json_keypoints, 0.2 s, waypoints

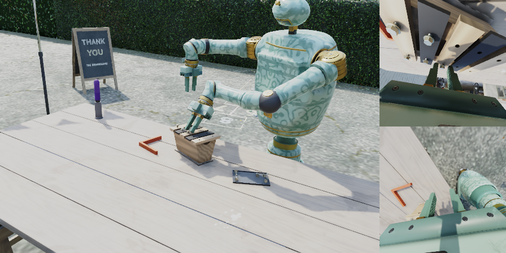R 418 -309 236, 0 0 -100, -99 -17 0, 34. L 567 -37 140, 62 17 -76, -26 96 0, 23. Base. Camera 1235 1123 692, -46 -80 -38, -87 48 4
{"right": {"points": [418.6, -308.5, 355.8, 444.9, -304.3, 235.7, 392.1, -313.5, 235.8]}, "left": {"points": [491.8, -56.6, 231.9, 561.0, -16.0, 140.2, 572.2, -57.0, 140.3]}, "base": [0.0, 0.0, 0.000]}

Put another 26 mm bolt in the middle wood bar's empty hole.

{"right": {"points": [418.4, -308.4, 355.9, 444.7, -304.2, 235.8, 392.0, -313.4, 235.9]}, "left": {"points": [487.5, -52.4, 243.6, 555.1, -13.6, 150.1, 566.0, -52.7, 150.5]}}
